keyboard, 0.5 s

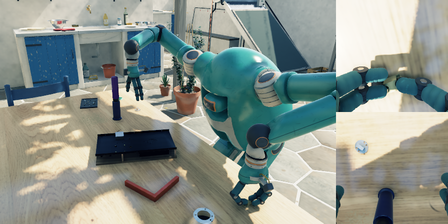R -171 458 1305, 0 100 0, 52 0 -85, 126, tips 0 -75 146, 12 74 147, -12 74 147. L 257 584 652, 0 100 0, -98 0 -22, 9, tips 0 14 129, 12 -13 131, -12 -13 131. Base. Camera 590, 1 39 92, 100 -1 0

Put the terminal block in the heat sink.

L> x6 index 0 5 0 middle 0 3 0
